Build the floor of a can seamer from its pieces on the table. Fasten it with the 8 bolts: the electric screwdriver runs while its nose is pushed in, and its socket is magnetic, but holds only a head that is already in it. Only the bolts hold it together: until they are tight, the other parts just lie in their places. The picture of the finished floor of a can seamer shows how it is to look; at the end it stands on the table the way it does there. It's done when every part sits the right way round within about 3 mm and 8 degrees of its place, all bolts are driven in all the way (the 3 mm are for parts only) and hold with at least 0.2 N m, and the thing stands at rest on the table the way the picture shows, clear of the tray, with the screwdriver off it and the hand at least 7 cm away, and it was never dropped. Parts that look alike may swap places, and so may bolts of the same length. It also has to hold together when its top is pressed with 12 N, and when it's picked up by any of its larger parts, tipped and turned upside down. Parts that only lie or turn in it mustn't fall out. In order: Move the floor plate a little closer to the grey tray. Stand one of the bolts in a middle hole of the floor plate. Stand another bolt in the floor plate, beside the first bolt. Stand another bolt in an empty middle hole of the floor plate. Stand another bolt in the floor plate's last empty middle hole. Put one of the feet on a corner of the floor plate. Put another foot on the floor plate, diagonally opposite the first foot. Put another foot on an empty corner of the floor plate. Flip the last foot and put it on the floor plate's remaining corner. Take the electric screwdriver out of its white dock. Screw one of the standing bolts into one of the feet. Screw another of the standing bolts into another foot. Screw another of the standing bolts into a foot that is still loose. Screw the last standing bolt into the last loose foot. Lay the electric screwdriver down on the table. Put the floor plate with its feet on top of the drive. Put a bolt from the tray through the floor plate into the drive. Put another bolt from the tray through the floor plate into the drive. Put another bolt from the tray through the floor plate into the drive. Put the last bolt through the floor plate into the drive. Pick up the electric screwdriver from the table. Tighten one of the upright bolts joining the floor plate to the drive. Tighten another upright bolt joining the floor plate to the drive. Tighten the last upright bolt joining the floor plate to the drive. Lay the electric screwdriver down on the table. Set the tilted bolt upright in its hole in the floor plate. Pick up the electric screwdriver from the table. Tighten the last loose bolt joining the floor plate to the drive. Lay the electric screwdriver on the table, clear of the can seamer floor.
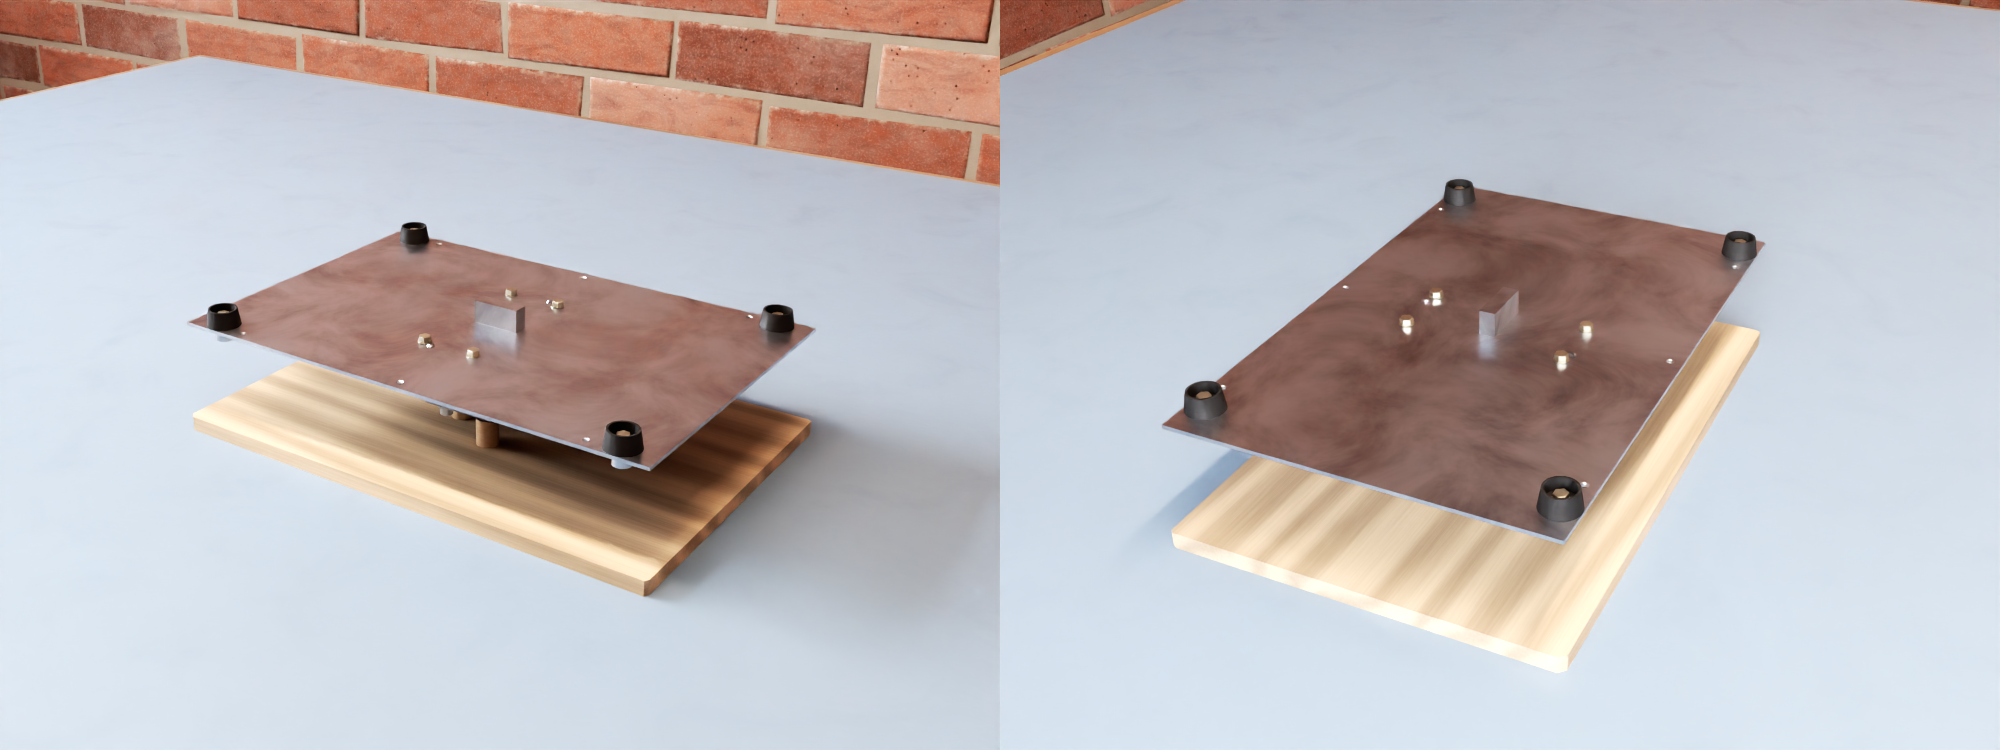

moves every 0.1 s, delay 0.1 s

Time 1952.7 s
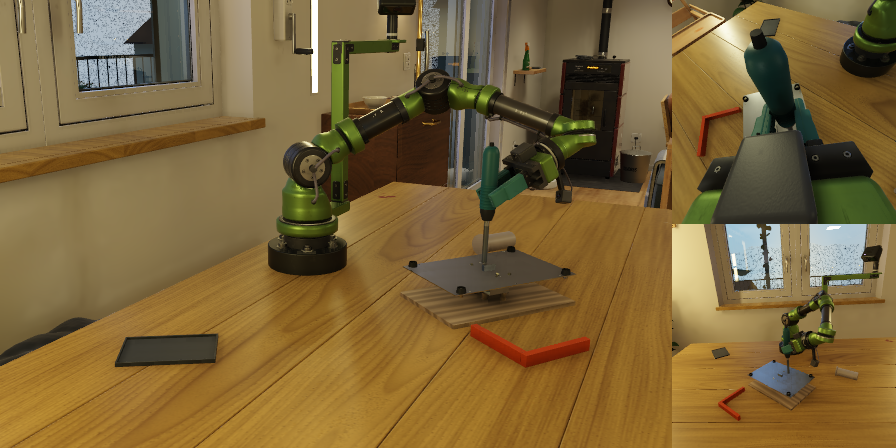C515 R571571578419548467462500592030e553527638

hold
hold
hold
R500503501
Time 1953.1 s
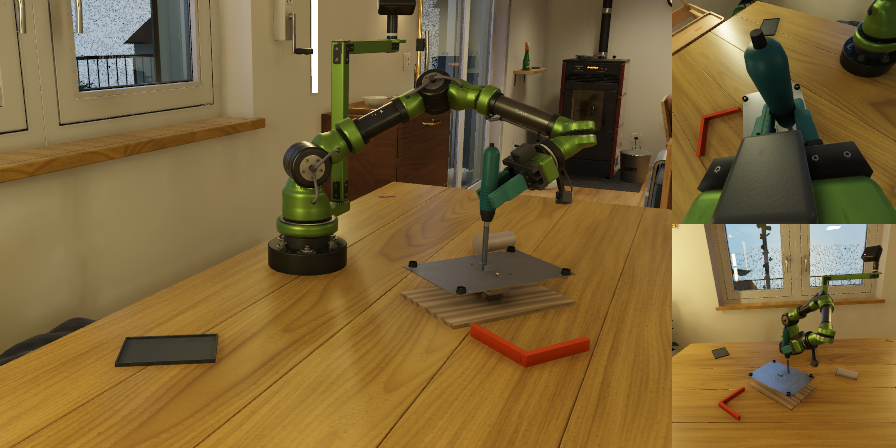C515 R571572578419548467462499592030e553527637

hold
hold
hold
hold
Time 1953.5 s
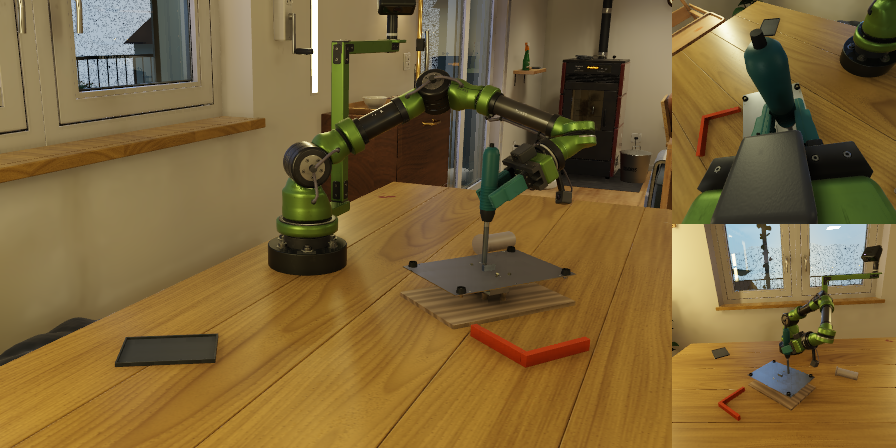C515 R571572578419548467462500592030e553527638

R500504501
hold
R500502501
R500501501
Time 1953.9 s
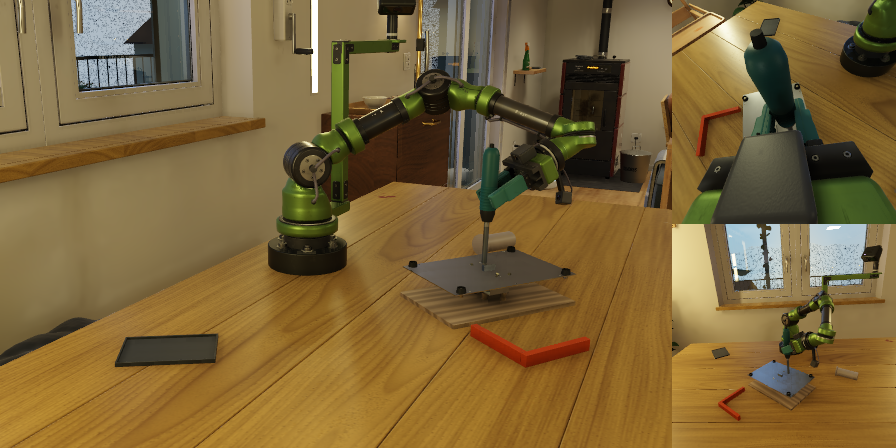C515 R571572578419548467462500592030e553527638

R499500500
R499499500
R499499500
hold
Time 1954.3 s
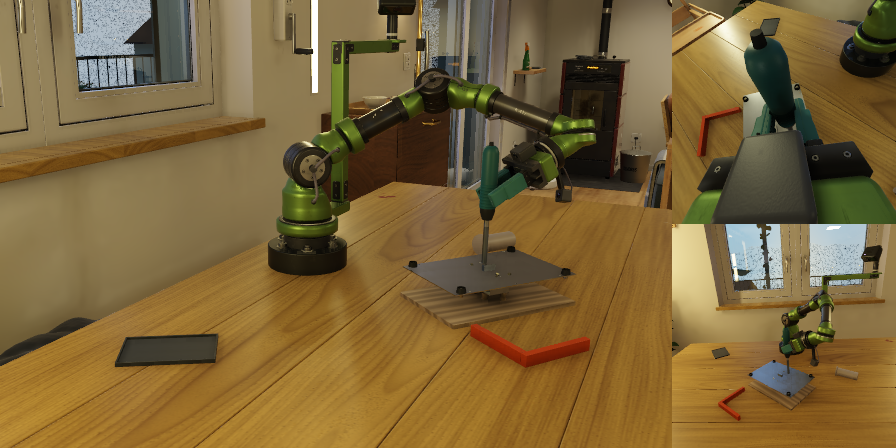C515 R571571578419549467462500592030e553527638

hold
hold
hold
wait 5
R500501500500498500500
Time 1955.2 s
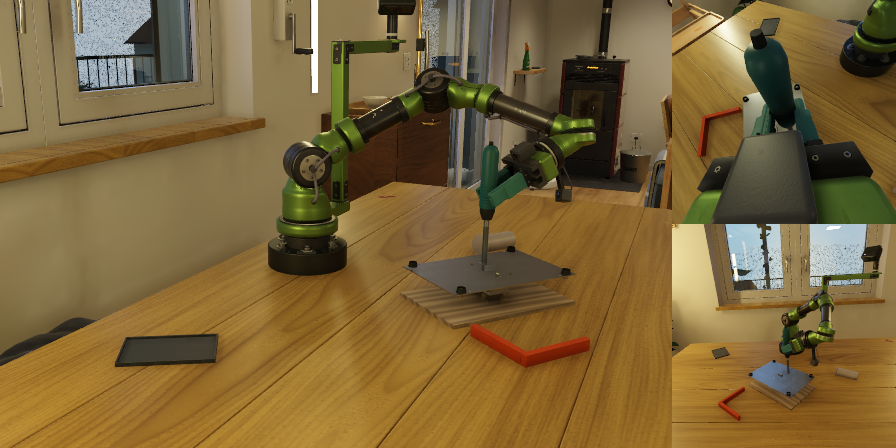C515 R571571578419549467462500593030e553526638

R500501500500496500500
R500500500
R500499500500499500500
R500498500
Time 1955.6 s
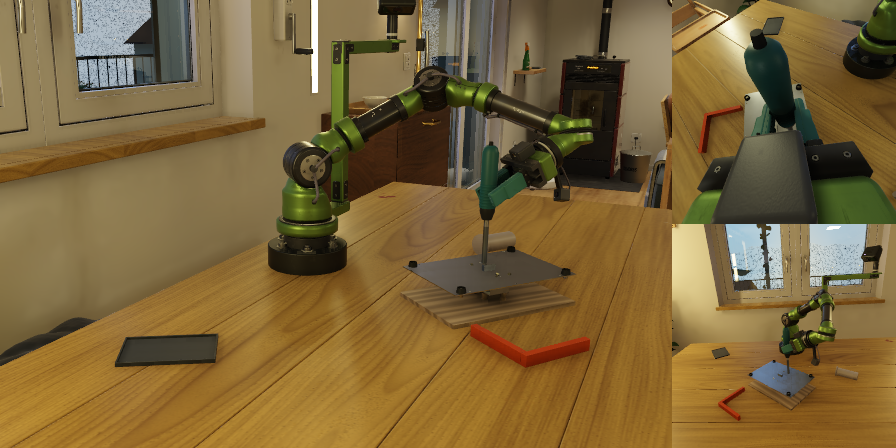C515 R571571578420549464459500591030e552526639

R500497500
R500495500
R500494500
R500496500
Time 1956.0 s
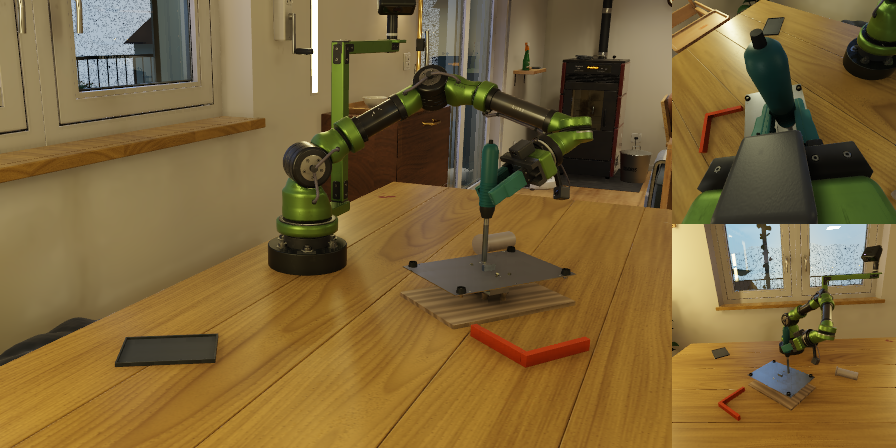C515 R571570578421549464459500591030e552525639

hold
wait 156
R500498500
R500491500
R502484501500499500500
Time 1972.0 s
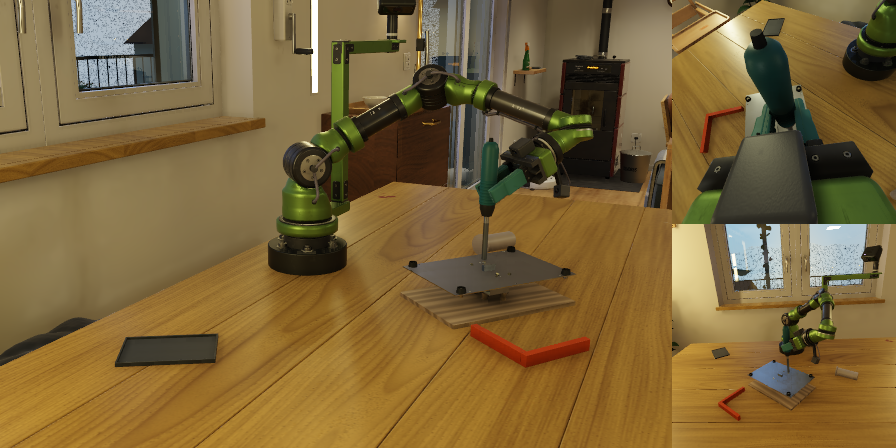C515 R571569578421549464459500591030e552525639

R507480506501498498500
R512481511502497495500
R517489513504495491500
R519498513507493488500
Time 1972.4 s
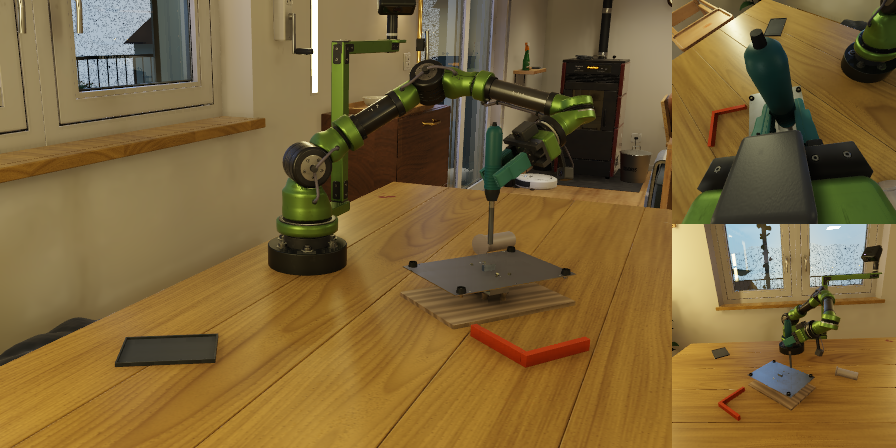C515 R574562581424553462456500590030e550522639

R518502513508492486500
R516502513508493485500
R517503513509493486500
R517503511510493486500
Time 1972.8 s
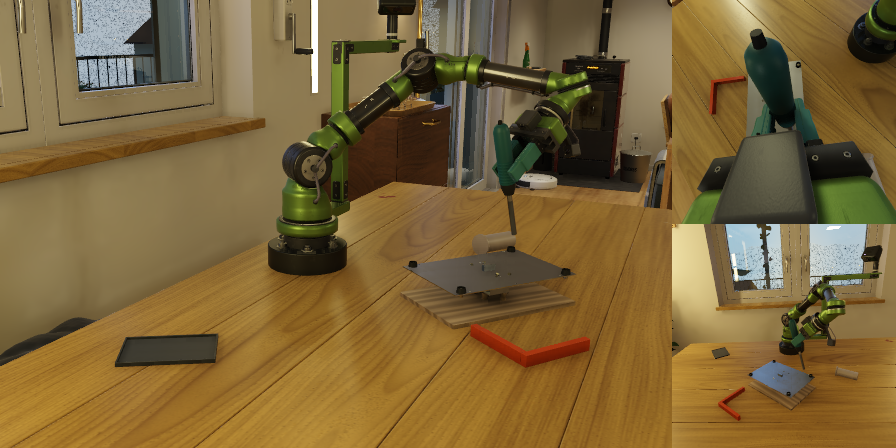C515 R582562587441571462446500584030e545515640

R518505511510493486500
R518506512510493486500
R518507513510493487500
R518508513511493487500
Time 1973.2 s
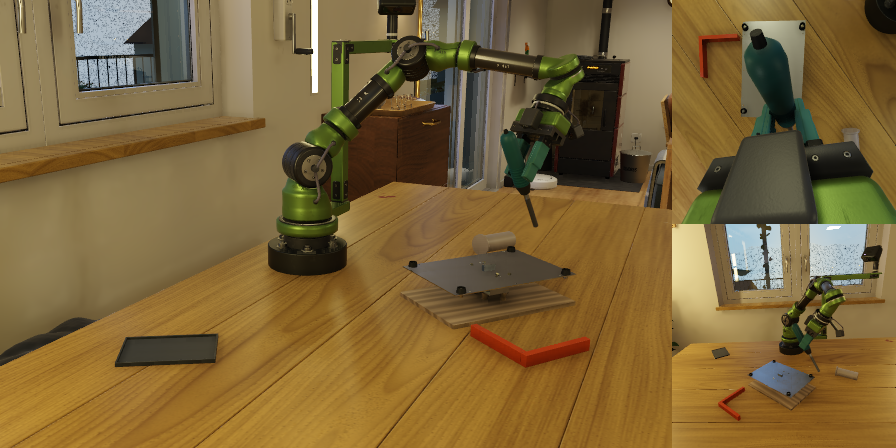C515 R590564592462587469437500578030e540509639

R519510513511493487500
R519512512511493488500
R519515512512493488500
R519517512512493488500
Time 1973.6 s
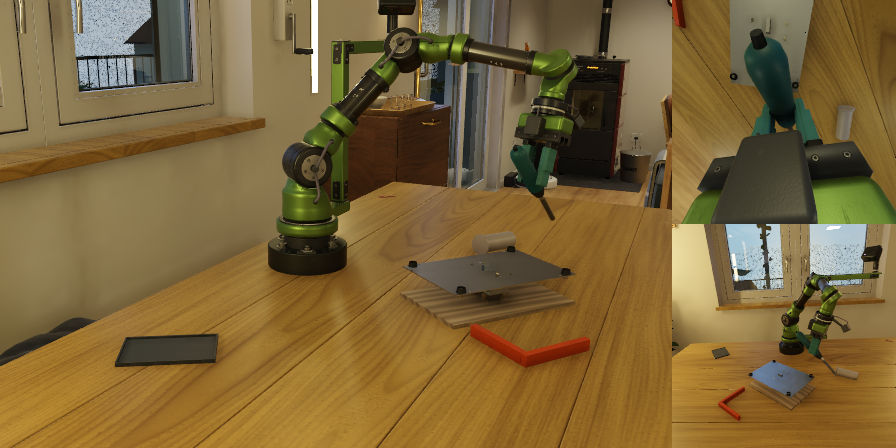C515 R598569598482597482429500571030e536506636

R519519512512493489500
R519521512513493489500
R519523512513493489500
R518524512513493490500
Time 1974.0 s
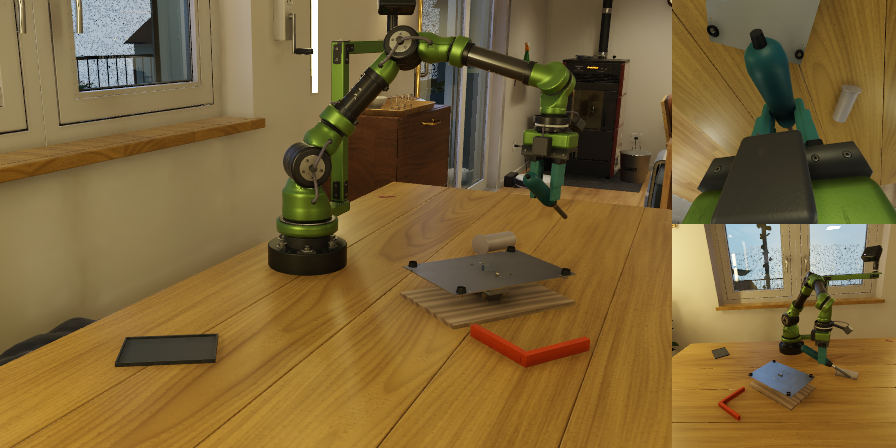C515 R607578603501600500422500563030e536505633

R518526513514493490500
R518527512514493490500
R518527512514493491500
R518527512514493492500
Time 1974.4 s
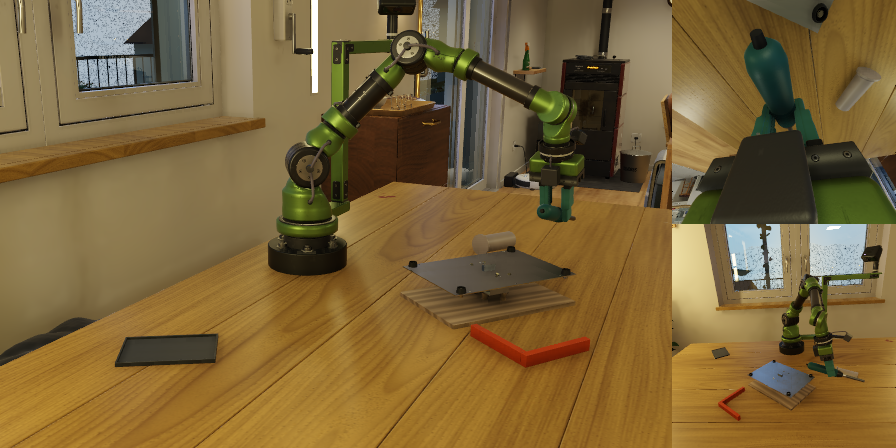C515 R615589609515596522416501554030e540507627

R518527512512493493500
R516527512509494495500
R512524510506496497500
R509520508503497498500
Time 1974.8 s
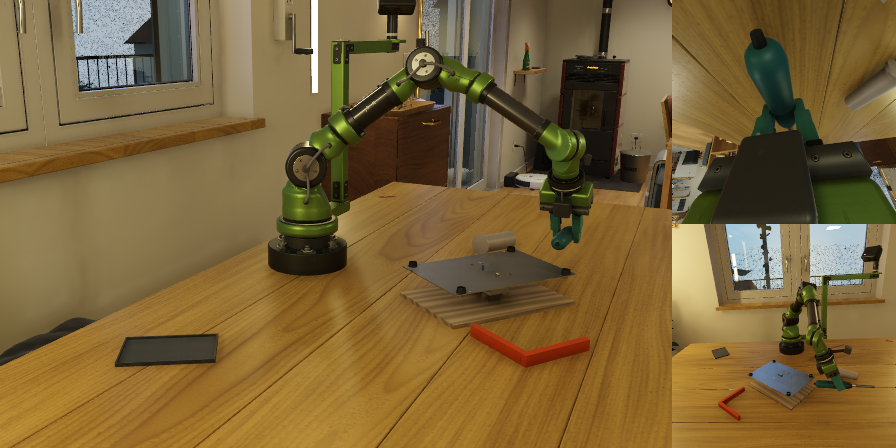C515 R623601614521589540411500546030e547515620

R505516505
R502511502
R500505500
hold
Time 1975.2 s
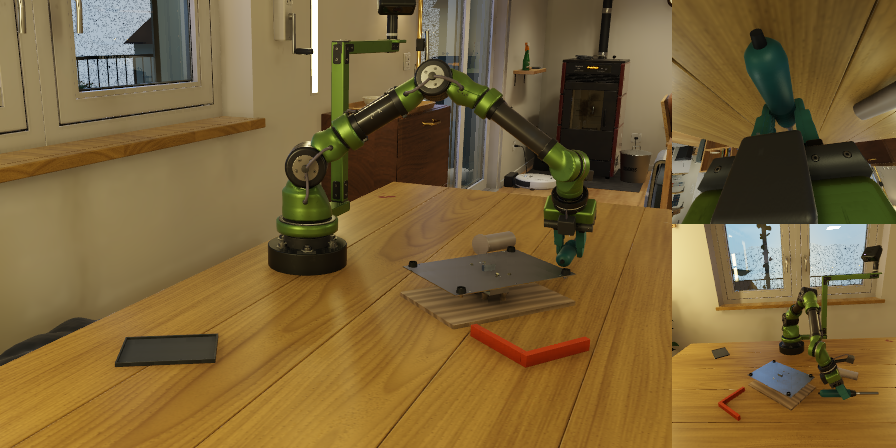C515 R625609617522588543410501544030e551520618

hold
R500499500
R500499500501500500500
hold
hold
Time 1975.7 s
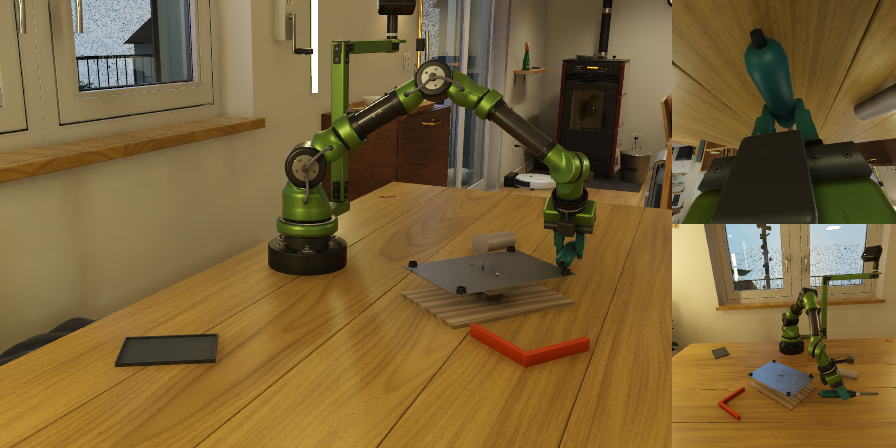C515 R625609617522587544410500544030e551520618

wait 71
R500500500
R500503500
R500507500
R500508500
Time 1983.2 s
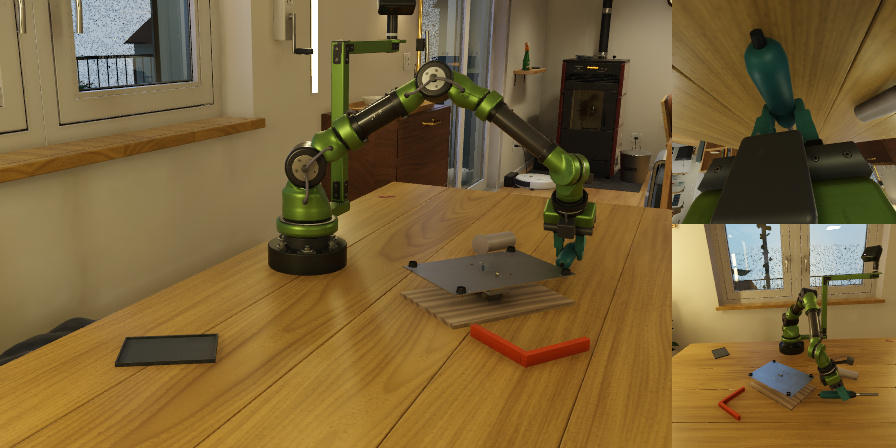C515 R625610617521587544410500544030e551521618

R500507500
R500506500
R500505499
R500504499
